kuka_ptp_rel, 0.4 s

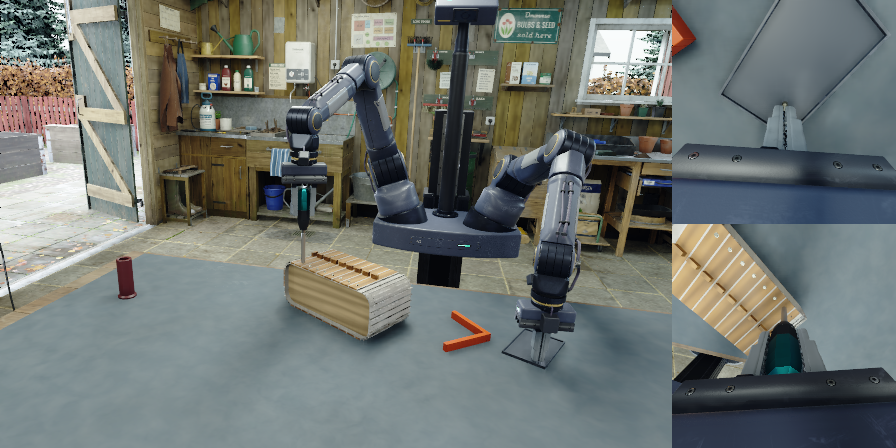R joints -10 27 -33 83 -4 66 -39, 493 -364 267, 2 1 -100, 35 -94 0, 31. L joints 4 67 -1 64 -25 50 18, 608 211 15, -1 0 -100, -9 100 0, 2. Torso joints 531. Base. Camera 1608 -47 567, -94 -20 -28, -21 98 3

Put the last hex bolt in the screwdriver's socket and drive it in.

R: GRIP(0.0)
L: GRIP(0.0)
